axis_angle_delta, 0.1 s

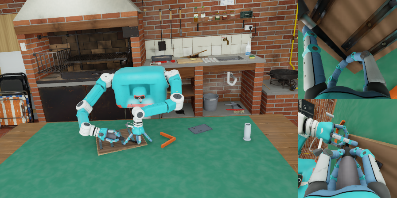R 539 -87 825, -15 92 -37, -30 -40 -87, 22, tips 0 -17 123, 16 0 123, 0 19 122, -19 0 123. L 520 41 774, 3 -9 -100, -92 -38 0, 0, tips 0 5 111, 91 0 113, 0 -7 111, -89 0 115. Base. Camera 1813 335 1543, -93 -14 -33, -13 99 -7

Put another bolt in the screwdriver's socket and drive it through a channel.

right position: -0.2 0.2 0.0; rotation: 0.12 -0.92 0.38 15.7; gripper: 0.8; thumb: 0.1 2.1 -1.2; index: -3.0 -0.3 -2.0; middle: 0.6 -2.9 -1.8; ring: 2.8 -0.3 -1.7
left position: 0.0 -0.1 -0.1; rotation: -0.48 -0.07 -0.87 0.1; thumb: 0.0 -0.3 -0.2; index: -0.1 0.0 0.0; middle: 0.0 0.3 -0.2; ring: -0.2 0.0 -0.2
base: 0.0 0.0 0.0
